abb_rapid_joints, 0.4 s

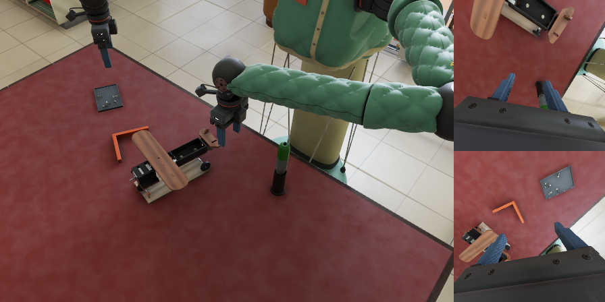R joints 90 71 -87 115 -89 93 84, 675 -423 309, 0 0 -100, -64 -77 0, 99. L joints 96 39 -102 119 -90 81 -7, 650 72 246, 0 0 -100, -100 -5 0, 59. Torso joints 708. Camera 1254 583 1057, -51 -44 -74, -65 76 0
T_ROB_R: MoveAbsJ [89.7,71.1,-86.6,115.3,-89.0,92.5,84.2], vmax, fine, tool0;
T_ROB_R: g_MoveTo 98.8;
T_ROB_L: MoveAbsJ [96.2,38.7,-101.5,118.8,-90.0,80.7,-7.4], vmax, fine, tool0;
T_ROB_L: g_MoveTo 59.1;
Set_torso [707.8];

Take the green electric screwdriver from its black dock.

T_ROB_R: MoveAbsJ [89.9,71.1,-86.5,115.1,-88.8,92.8,84.1], vmax, fine, tool0;
T_ROB_L: MoveAbsJ [98.5,47.0,-101.6,126.6,-89.0,82.3,-2.3], vmax, fine, tool0;
T_ROB_L: g_MoveTo 56.1;
Set_torso [704.0];
